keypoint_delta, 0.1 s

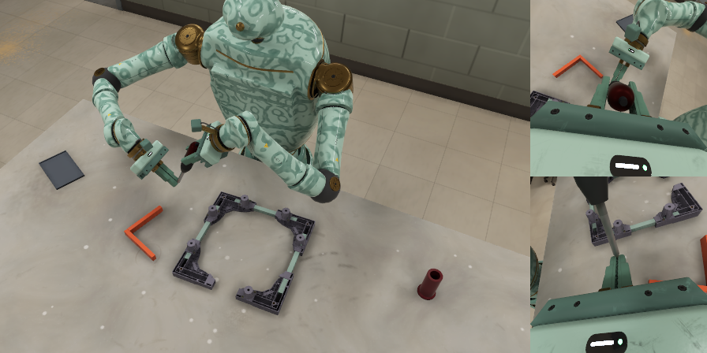R -273 1039 912, 70 62 -34, -44 0 -90, 2. L -208 894 880, -73 64 23, 21 -10 97, 32. Base. Camera 1134, 0 74 67, 100 0 0

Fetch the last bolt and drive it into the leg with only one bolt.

R500498500499499495503499503 L498505501498501491502499511
